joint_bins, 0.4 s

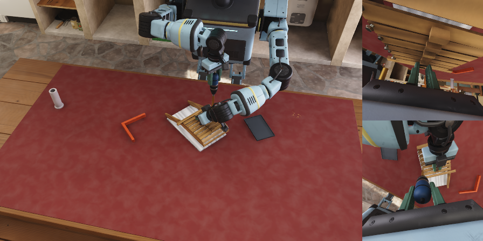R joints 138 9 -93 90 -70 91 -149, 458 23 290, 0 0 -100, 76 -65 0, 36. L joints 105 13 -90 63 -55 76 -88, 512 -30 102, -45 -55 -70, 77 -64 0, 17. Torso joints 397. Base. Camera 1561 153 1241, -65 -17 -74, -22 97 -3

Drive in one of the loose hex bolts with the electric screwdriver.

128 128 128 128 128 128 128 61 127 128 128 126 128 128 126 23 128 128 128 128
